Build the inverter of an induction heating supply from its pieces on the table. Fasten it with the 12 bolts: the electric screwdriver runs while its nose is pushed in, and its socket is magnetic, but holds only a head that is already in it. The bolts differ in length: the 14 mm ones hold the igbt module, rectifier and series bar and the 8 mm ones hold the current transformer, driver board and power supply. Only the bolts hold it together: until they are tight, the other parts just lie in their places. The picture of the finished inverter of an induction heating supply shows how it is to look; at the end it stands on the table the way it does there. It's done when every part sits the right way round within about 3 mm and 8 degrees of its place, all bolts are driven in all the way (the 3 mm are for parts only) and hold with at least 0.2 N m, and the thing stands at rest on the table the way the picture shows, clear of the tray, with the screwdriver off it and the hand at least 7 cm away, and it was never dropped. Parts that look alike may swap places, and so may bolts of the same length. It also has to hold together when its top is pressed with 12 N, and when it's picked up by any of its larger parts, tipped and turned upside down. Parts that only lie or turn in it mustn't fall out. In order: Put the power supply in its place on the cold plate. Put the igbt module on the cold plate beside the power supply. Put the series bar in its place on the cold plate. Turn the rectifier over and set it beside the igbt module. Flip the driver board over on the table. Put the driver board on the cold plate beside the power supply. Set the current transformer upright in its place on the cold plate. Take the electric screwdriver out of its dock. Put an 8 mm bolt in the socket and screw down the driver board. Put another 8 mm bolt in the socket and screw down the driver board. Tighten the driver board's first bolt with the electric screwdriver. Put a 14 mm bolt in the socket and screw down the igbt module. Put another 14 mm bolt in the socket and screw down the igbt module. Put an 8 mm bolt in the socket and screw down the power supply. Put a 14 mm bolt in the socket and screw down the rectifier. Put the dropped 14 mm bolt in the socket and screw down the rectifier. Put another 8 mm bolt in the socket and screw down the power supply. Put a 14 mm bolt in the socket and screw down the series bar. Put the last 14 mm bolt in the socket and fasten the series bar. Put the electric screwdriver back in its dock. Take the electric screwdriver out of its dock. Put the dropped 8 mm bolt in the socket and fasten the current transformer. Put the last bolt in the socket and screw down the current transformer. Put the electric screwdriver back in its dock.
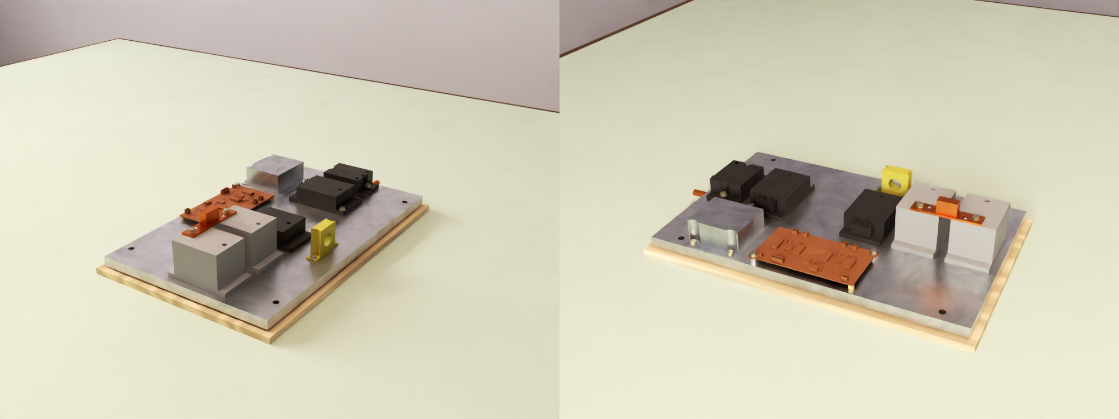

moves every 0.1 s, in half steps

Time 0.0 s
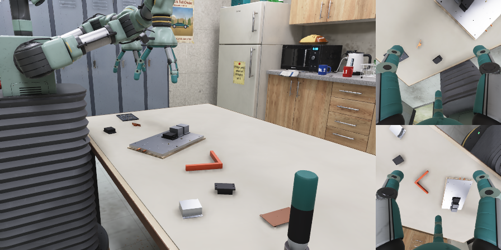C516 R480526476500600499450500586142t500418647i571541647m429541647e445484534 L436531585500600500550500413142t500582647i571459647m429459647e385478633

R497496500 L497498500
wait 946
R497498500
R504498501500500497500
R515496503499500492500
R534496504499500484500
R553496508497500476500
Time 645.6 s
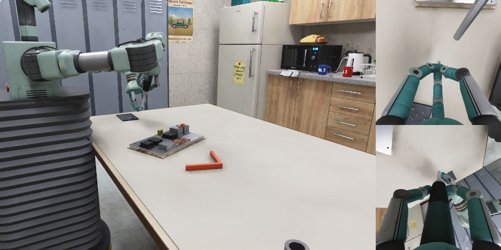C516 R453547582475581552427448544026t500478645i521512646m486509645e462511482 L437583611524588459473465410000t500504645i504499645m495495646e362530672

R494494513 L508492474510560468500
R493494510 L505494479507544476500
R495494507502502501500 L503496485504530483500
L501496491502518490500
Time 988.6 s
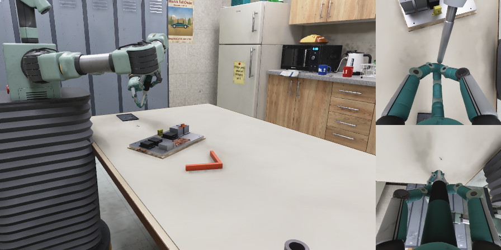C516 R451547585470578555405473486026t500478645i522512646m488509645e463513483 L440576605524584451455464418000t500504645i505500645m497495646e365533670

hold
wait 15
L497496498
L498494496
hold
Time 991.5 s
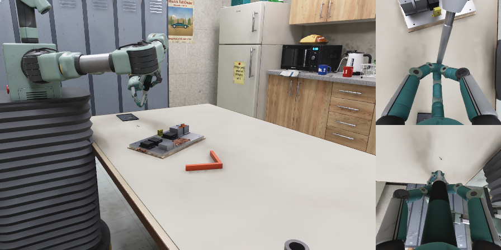C516 R451547585470578555405473486026t500478645i522512646m488509645e463513483 L440575605524584451455464418000t500504645i505500645m497495646e365532669

L501498498
L502496501
L498496503
Rt500530482 L496494502
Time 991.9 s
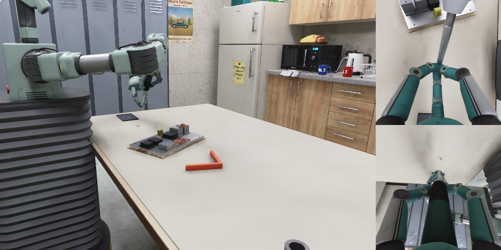C516 R451547585470578555405473487026t500478645i522512646m488509645e463513483 L440575605523584451455464418000t500504645i505500645m497495646e366532669

L494496501
L494496498
L495498497
L498498496
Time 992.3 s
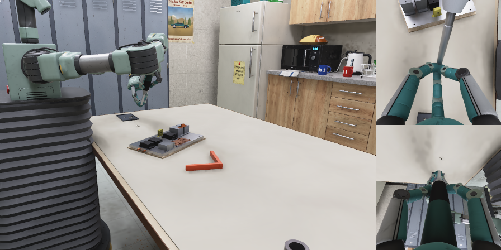C516 R451546585470578555405473486026t500478645i522513646m488509645e463513483 L440575605524584451455464418000t500504645i505500645m497495646e365532669

L501500496
L502498497
L500498500
L497496500
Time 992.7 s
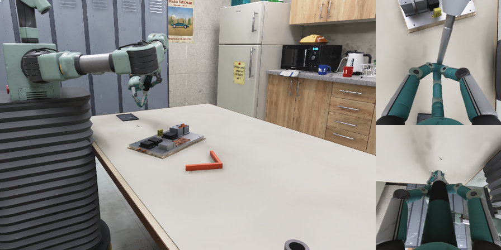C516 R451547585470578555405473487026t500478645i522512646m488509645e463513483 L440575604524584451455464418000t500504645i505500645m497495646e366532669

L497494500
hold
hold
L497498500
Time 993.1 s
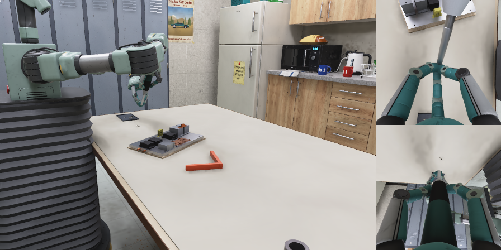C516 R451547585470578555405473486026t500478645i522512646m488509645e463513483 L440575605523584451455464418000t500504645i505500645m497495646e366532669

L496502502
L494506505
L491512509
L488518514
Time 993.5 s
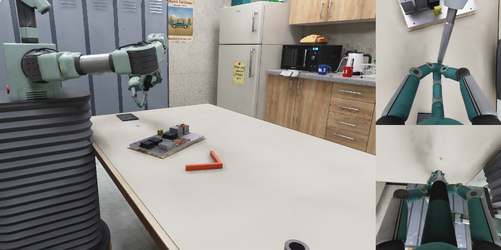C516 R451547585470578555405473486026t500478645i522512646m488509645e463513483 L440577606523584451455464418000t500504645i505500645m497495646e365532670

L484522523
L483526532
L479530537
L480526535
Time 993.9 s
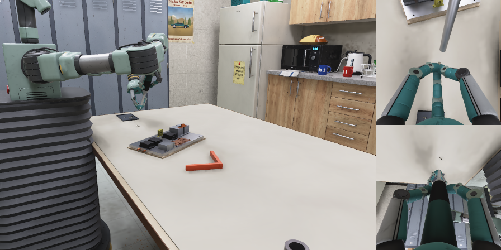C516 R451547585470578555405473486026t500478645i522512646m488509645e463513483 L437581610524584451455464418000t500504645i505500645m497495646e361535671

hold
L492506511
hold
hold
hold
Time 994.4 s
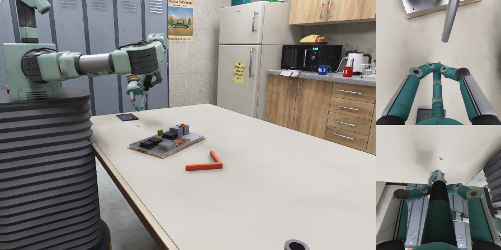C516 R451547585470578555405473486026t500478645i522512646m488509645e463513483 L436583613524584451455464418000t500504645i505500645m497495646e359536672

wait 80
L496498499500496503500
R500494497502502501500 L493496500501488508500
R501494496502504504500 L487496501501476516500
R502496494503506507500 L484494501501464523500
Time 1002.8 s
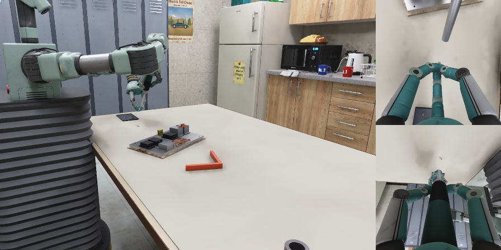C516 R452546585470578555405473487026t500478645i522512646m488509645e462513483 L436583613523585452461463416000t500504645i505500645m497495646e359535672

R500496493503506510500 L480494503501450533500
R501496491503508510500 L477492506502438538500
R502494490504510512500 L474492506503428544500
R505494486505512513500 L469490505503420544500
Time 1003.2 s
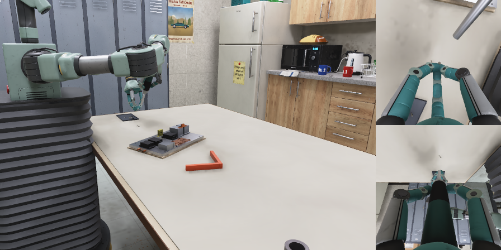C516 R452546584469575558406468491026t500478645i522512646m488509645e462515481 L432582614520589459496459409000t500504645i505500645m497495646e359532673

R505494486507514517500 L468488504506416543500
R506494485508514520500 L467490506507414542500e513488495
R507494483507516522500e494520474 L469490505508412540500
R507494483507516525500 L468490507509410536500
